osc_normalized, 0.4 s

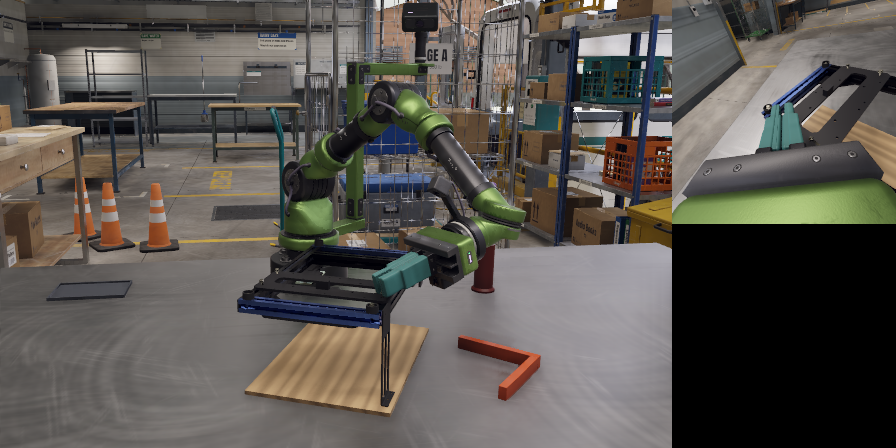R 424 -358 164, -35 -89 -28, -93 37 -2, 5. Camera 859 -1052 431, -58 78 -22, 80 60 0

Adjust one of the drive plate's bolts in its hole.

[-0.009, 0.001, 0.006, 0.000, 0.000, 0.000, 1.00]
